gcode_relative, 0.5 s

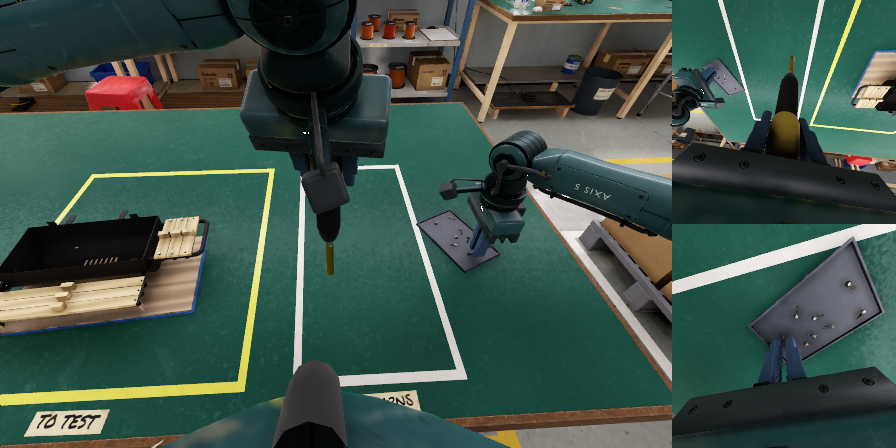R 508 -304 26, 0 -3 -100, 100 -1 0, 8. L 401 -12 296, 43 -8 -90, 18 98 0, 35. Base. Camera 111 -5 507, 70 -4 -71, -6 -100 0

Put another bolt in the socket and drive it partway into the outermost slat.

T1 G91 G1 X-0.7 Y0.1 Z-7.9 A0.0 B0.0 C-0.5 S8.8
T2 G91 G1 X0.0 Y0.0 Z0.0 A0.0 B0.0 C0.0 S0.1
